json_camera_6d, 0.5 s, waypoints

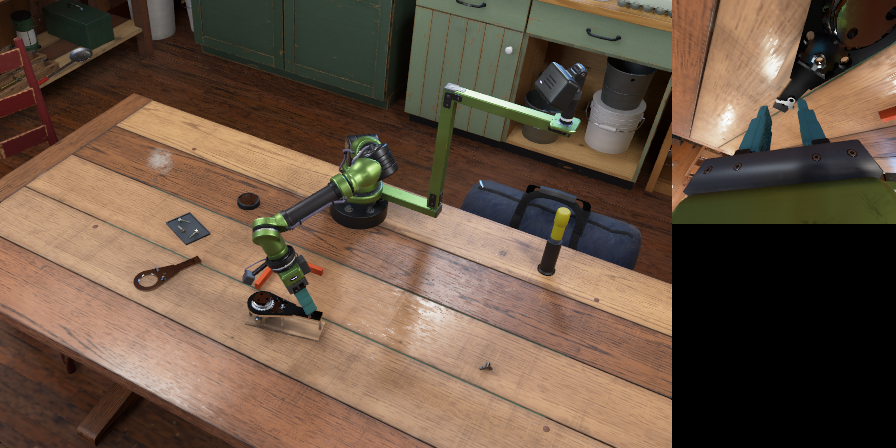R -70 186 1704, 39 77 51, -35 -38 85, 38. Camera 1348, 3 -76 -65
{"arm": {"position": [-0.070, 0.186, 1.704], "rotation": [-0.853, 0.507, -0.123, -0.352, -0.384, 0.853], "gripper": 0.038}}

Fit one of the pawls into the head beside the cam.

{"arm": {"position": [-0.066, 0.186, 1.701], "rotation": [-0.574, 0.561, -0.597, -0.808, -0.267, 0.525], "gripper": 0.038}}
